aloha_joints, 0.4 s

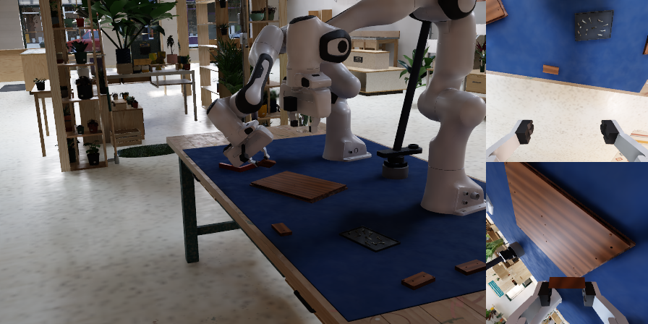R joints 0 35 21 107 13 71 -40, 526 -116 101, -61 22 -77, 59 -52 -62, 36. L joints 3 -1 -9 120 0 62 2, 596 419 336, -1 -1 -100, -16 99 -1, 80. Camera 1180 1678 610, -30 -92 -26, -95 32 -3
[0.052, -0.025, -0.164, 2.086, 0.001, 1.086, 0.041, 1.00, 0.003, 0.619, 0.373, 1.870, 0.235, 1.247, -0.700, 0.45]

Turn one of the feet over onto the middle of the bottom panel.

[0.022, -0.021, -0.193, 2.099, -0.009, 1.067, 0.005, 1.00, 0.248, 0.638, 0.283, 1.822, 0.080, 1.334, -0.173, 0.38]
